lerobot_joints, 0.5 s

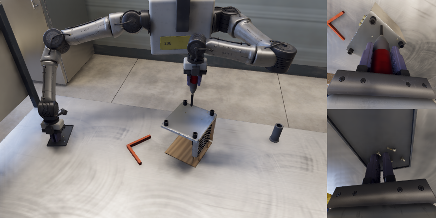R joints 28 82 -71 81 88 -39 7, 342 -646 18, 14 -2 -99, 14 99 0, 10. L joints 87 23 -82 128 91 -96 99, 343 29 330, -1 -1 -100, 11 99 -1, 34. Torso joints 381. Base. Camera 1281 -154 960, -77 4 -64, 6 100 -1
{"right_j1.pos": 27.7, "right_j2.pos": 82.4, "right_j3.pos": -71.3, "right_j4.pos": 81.4, "right_j5.pos": 87.5, "right_j6.pos": -38.6, "right_j7.pos": 6.8, "right_grip.pos": 10, "left_j1.pos": 86.6, "left_j2.pos": 22.6, "left_j3.pos": -82.3, "left_j4.pos": 127.6, "left_j5.pos": 91.3, "left_j6.pos": -96.4, "left_j7.pos": 99.0, "left_grip.pos": 36, "t1.pos": 381.3, "forward.pos": 0.0, "left.pos": 0.0, "turn_left.pos": 0.0}

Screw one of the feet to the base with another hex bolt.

{"right_j1.pos": 27.6, "right_j2.pos": 82.4, "right_j3.pos": -71.4, "right_j4.pos": 81.4, "right_j5.pos": 87.4, "right_j6.pos": -38.4, "right_j7.pos": 6.9, "right_grip.pos": 10, "left_j1.pos": 86.7, "left_j2.pos": 22.0, "left_j3.pos": -82.5, "left_j4.pos": 128.3, "left_j5.pos": 90.9, "left_j6.pos": -96.6, "left_j7.pos": 100.4, "left_grip.pos": 0, "t1.pos": 381.1, "forward.pos": 0.0, "left.pos": 0.0, "turn_left.pos": 0.0}
